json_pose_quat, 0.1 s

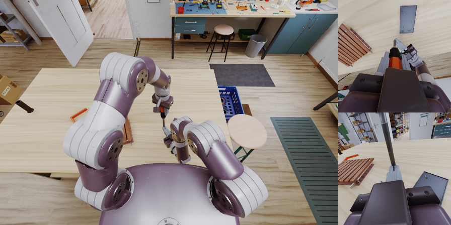R 438 41 882, 85 51 -12, 51 -86 0, 2. L 451 44 1067, -1 1 -100, -43 -90 0, 31. Base. Camera 14 2 1713, 55 1 -83, 2 -100 0
{"right": {"position": [0.438, 0.041, 0.882], "rotation": [0.177, -0.721, -0.199, -0.639], "gripper": 0.002}, "left": {"position": [0.451, 0.044, 1.067], "rotation": [0.002, -0.975, 0.223, 0.005], "gripper": 0.031}, "base": [0.000, 0.000, 0.000]}

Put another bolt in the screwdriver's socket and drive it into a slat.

{"right": {"gripper": 0.000}, "left": {"position": [0.451, 0.043, 1.069], "rotation": [0.002, -0.975, 0.223, 0.006], "gripper": 0.000}}
